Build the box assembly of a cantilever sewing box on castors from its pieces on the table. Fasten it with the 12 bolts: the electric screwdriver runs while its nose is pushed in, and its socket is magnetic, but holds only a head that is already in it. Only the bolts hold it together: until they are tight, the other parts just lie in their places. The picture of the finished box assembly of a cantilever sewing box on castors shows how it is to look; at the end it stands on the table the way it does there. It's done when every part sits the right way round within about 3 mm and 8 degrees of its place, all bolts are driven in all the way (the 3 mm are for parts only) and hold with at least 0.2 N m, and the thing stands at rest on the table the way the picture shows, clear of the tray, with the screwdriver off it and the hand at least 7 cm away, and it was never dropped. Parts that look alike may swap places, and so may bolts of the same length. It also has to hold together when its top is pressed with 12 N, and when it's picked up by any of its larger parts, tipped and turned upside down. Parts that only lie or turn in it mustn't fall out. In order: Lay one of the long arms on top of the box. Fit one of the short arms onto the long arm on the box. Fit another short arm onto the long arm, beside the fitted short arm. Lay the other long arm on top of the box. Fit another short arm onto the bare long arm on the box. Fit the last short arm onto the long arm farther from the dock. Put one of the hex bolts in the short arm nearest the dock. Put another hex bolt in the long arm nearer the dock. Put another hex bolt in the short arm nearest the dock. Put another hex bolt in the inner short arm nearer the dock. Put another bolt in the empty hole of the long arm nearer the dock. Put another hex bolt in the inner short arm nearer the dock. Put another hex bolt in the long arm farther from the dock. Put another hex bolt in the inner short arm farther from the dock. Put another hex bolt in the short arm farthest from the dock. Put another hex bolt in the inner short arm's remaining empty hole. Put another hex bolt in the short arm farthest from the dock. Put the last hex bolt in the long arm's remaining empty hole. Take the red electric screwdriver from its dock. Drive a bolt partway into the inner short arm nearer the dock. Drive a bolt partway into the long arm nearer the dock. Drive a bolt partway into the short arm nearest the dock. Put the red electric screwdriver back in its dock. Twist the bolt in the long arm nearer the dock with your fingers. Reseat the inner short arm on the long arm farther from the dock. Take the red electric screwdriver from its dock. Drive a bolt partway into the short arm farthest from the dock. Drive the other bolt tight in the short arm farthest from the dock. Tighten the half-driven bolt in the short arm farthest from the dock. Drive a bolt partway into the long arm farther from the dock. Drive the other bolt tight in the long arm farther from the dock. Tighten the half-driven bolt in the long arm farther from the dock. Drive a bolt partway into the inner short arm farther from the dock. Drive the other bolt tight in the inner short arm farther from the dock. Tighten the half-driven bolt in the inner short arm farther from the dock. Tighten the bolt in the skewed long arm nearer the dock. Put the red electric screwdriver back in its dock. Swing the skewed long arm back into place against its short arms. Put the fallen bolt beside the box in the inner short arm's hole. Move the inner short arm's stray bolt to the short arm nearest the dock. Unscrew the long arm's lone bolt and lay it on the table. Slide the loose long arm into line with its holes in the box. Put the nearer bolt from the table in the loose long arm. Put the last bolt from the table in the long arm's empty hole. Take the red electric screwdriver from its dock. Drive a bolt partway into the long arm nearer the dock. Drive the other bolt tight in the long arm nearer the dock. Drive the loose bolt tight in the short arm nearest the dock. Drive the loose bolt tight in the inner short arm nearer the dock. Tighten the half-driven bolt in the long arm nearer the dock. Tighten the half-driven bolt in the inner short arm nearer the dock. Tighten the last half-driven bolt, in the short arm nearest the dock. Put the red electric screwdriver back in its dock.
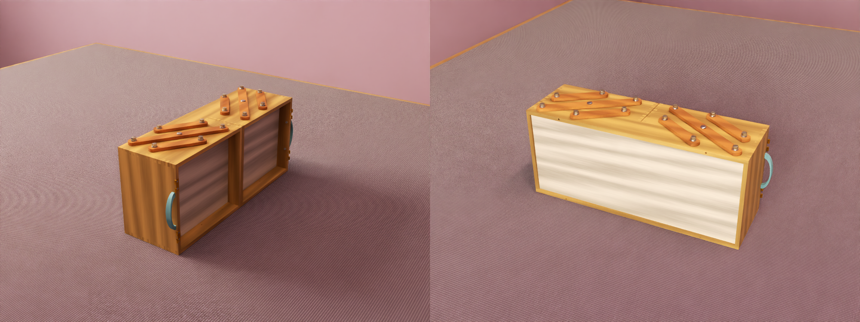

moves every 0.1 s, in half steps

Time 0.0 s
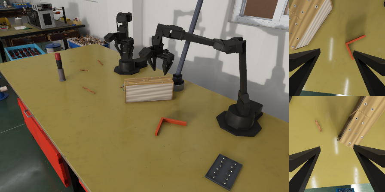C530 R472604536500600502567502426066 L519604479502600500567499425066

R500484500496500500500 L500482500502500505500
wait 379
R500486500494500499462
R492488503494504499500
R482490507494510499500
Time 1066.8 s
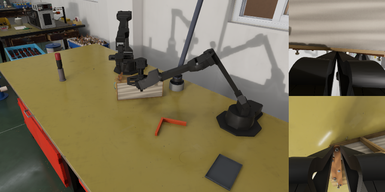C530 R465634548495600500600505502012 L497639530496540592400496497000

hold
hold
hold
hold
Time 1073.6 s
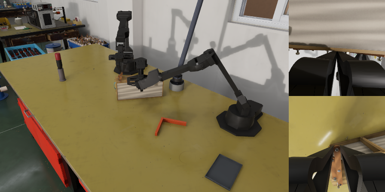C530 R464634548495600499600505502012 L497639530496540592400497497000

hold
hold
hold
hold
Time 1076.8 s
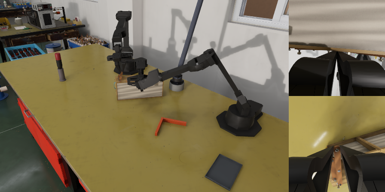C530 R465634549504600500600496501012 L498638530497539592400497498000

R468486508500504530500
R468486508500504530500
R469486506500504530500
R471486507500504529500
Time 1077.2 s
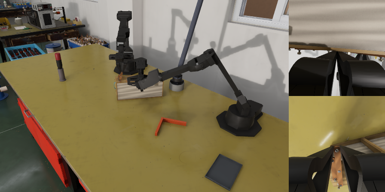C530 R464634549491600500600509502012 L498639530497540592400497498000

R470486508500504520500
R472488509500504504500
R472490509501506492500
R472488509499506487500
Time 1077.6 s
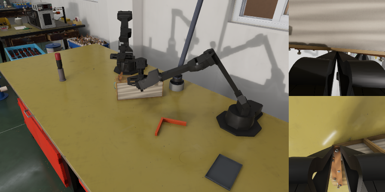C530 R464634549487599500599513503012 L498639530497540592400497498000

R472488509499508487500
hold
hold
hold
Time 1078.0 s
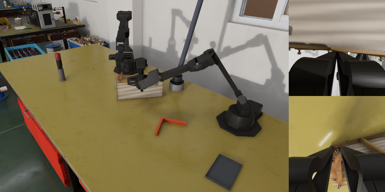C530 R464634549494600501600506502012 L498639530497540592400497498000

hold
hold
hold
hold
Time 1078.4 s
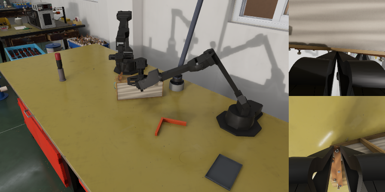C530 R464634549494600501600506502012 L498639530497540592400497498000

hold
hold
hold
hold
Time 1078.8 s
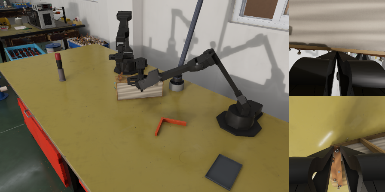C530 R464634549494600501600506502012 L498639530497540592400497498000

hold
hold
hold
hold
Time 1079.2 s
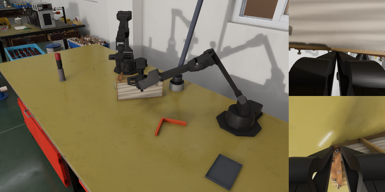C530 R464634549494600501600506502012 L498639530497540592400497498000

hold
hold
hold
hold
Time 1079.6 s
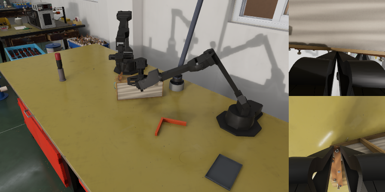C530 R464634549494600501600506502012 L498639530497540592400497498000

hold
hold
hold
hold
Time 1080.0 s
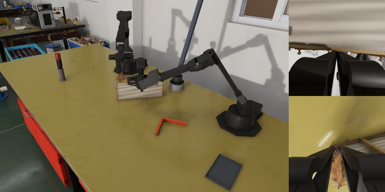C530 R464634549494600501600506502012 L498639530497540592400497498000

hold
hold
hold
hold
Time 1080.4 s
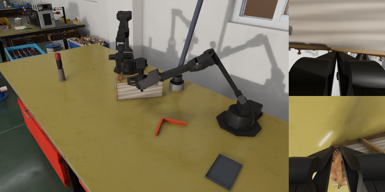C530 R464634549494600501600506502012 L498639530497540592400497498000

hold
hold
hold
hold
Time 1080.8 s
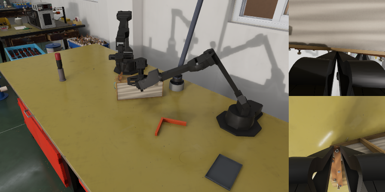C530 R464634549494600501600505502012 L498639530497540592400497498000

hold
hold
hold
hold
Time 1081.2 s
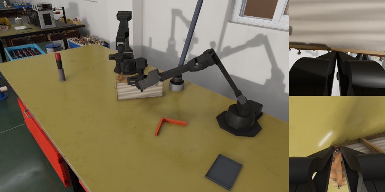C530 R464634549495600501600505502012 L498639530497540592400497498000

hold
hold
hold
hold
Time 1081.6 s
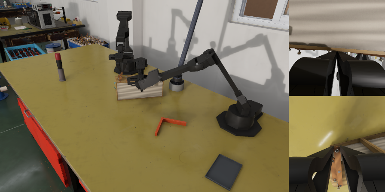C530 R464634549495600501600505502012 L498639530497540592400497498000

hold
hold
hold
hold
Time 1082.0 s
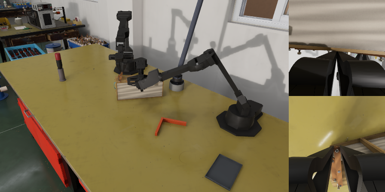C530 R464634549495600501600505502012 L498639530497540592400498498000

hold
hold
hold
hold
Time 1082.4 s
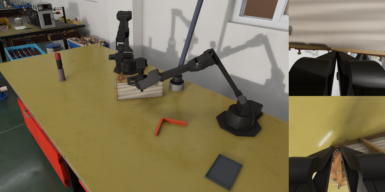C530 R464634549495600501600505502012 L498639530497540592400498498000

hold
hold
hold
hold
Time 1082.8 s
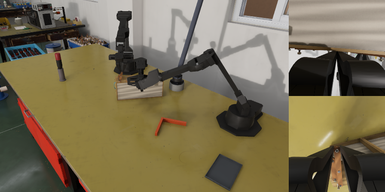C530 R464634549495600501600505502012 L498639530497540592400498498000

hold
hold
hold
hold
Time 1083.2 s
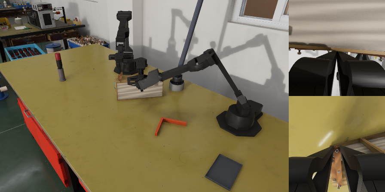C530 R464634549495600501600505502012 L498639530497540592400498498000

hold
hold
hold
hold
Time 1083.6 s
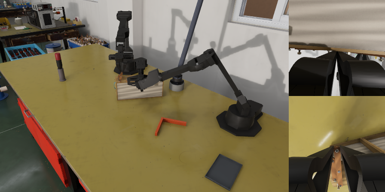C530 R464634549495600501600505502012 L498639530497540592400498498000

hold
hold
hold
hold
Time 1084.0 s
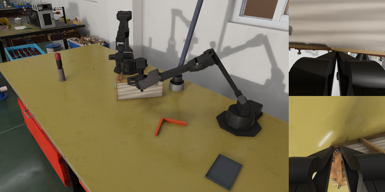C530 R464634549495600501600505502012 L498639530497540592400498498000

hold
hold
hold
R472484505 L509546489489502495500
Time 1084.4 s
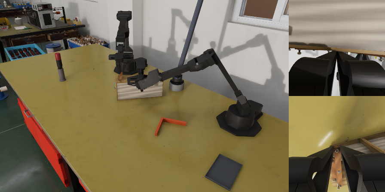C530 R464634549495600501600505502012 L498639530497540592400498498000

R475484502497504503500 L507542490
R478484501 L507540490491502496500
R481484498 L506536492
R484484497495504502500 L503532493
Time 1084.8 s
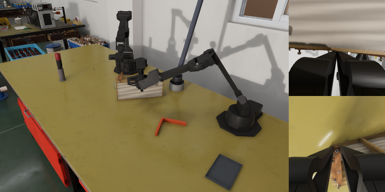C530 R464634549495600501600505502012 L498639530497540592400498498000

R487482494 L503528493492500499500
R490482493493502501500 L502526495
R493482490 L502522495
R496482489491502500500 L502518496494500499500
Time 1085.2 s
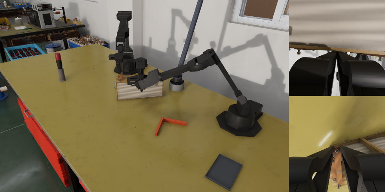C530 R464634549495600501600505502012 L498639530496540592400497497000

R499482488 L502516496
R502482486489500500500 L501512498495500502500
R505482485 L500508500
hold
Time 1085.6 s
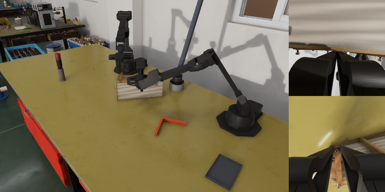C530 R464634549495600500600505502012 L497639530496540592400497497000

hold
hold
hold
hold
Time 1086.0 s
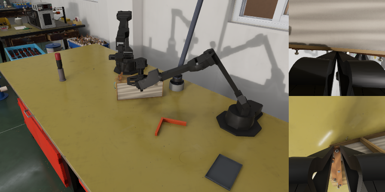C530 R465634549495600500600505502012 L497638530496540592400497497000

hold
hold
hold
hold
